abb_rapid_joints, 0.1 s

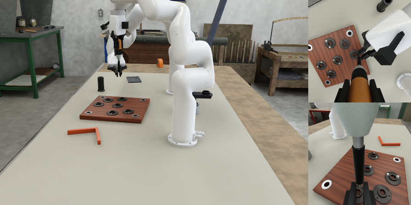R joints 65 31 -77 132 73 109 26, 405 -162 169, -27 87 -40, 96 29 -1, 11. L joints 65 21 -14 72 5 87 27, 397 -137 337, 0 -1 -100, -41 -91 1, 31. Camera 164 1414 565, 2 -94 -34, -100 -3 2
T_ROB_R: MoveAbsJ [64.8,31.5,-77.4,131.6,72.7,109.3,25.9], vmax, fine, tool0;
T_ROB_R: g_MoveTo 10.8;
T_ROB_L: MoveAbsJ [64.7,21.3,-14.3,72.2,5.4,86.9,26.7], vmax, fine, tool0;
T_ROB_L: g_MoveTo 30.9;

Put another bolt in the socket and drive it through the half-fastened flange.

T_ROB_R: MoveAbsJ [64.4,31.9,-77.4,131.4,72.6,109.8,25.7], vmax, fine, tool0;
T_ROB_R: g_MoveTo 18.0;
T_ROB_L: MoveAbsJ [64.7,21.2,-14.3,71.9,5.4,87.0,26.7], vmax, fine, tool0;
T_ROB_L: g_MoveTo 19.6;
